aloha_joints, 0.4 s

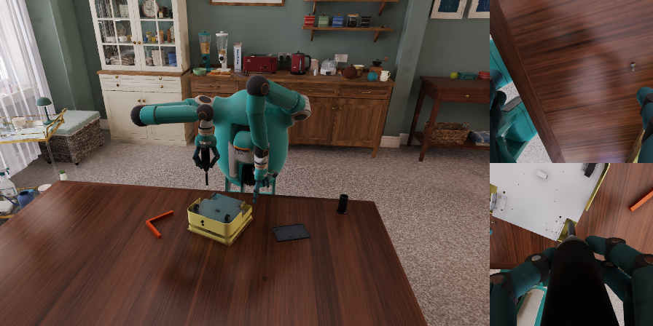R joints 87 66 -57 129 -77 99 -11, 328 -167 275, -2 -3 -100, 9 -100 2, 22, tips 0 -20 146, 12 21 146, -12 17 147. L joints 145 -3 -142 135 -8 -10 31, 201 67 67, -5 1 -100, 95 -32 -5, 126, tips 0 75 145, 12 -74 147, -12 -74 147. Torso joints 480. Base. Camera 1551 108 922, -89 -8 -46, -9 100 1
[2.530, -0.056, -2.486, 2.360, -0.138, -0.171, 0.542, 1.00, 0.000, 0.075, 0.145, 0.012, -0.074, 0.147, -0.012, -0.074, 0.147, 1.527, 1.148, -0.991, 2.254, -1.337, 1.720, -0.194, 0.17, 0.000, -0.020, 0.146, 0.012, 0.021, 0.146, -0.012, 0.017, 0.147, 0.480, 0.000, 0.000, 0.000]

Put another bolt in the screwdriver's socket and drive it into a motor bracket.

[2.515, -0.050, -2.495, 2.334, -0.072, -0.161, 0.598, 0.84, 0.000, 0.061, 0.145, 0.012, -0.061, 0.147, -0.012, -0.061, 0.147, 1.529, 1.147, -0.990, 2.252, -1.335, 1.721, -0.194, 0.05, 0.000, 0.011, 0.130, 0.012, -0.007, 0.132, -0.012, -0.005, 0.136, 0.480, 0.000, 0.000, 0.000]
